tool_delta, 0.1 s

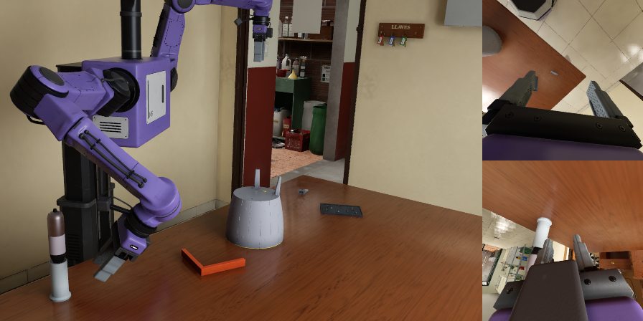R -284 509 965, -62 78 1, 30 25 -92, 38. L 73 96 1917, 0 100 0, 14 0 99, 94. Base. Camera 619, 1 26 97, 100 -4 0

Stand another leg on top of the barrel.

R449521539497486513500 L500500500 B500500500
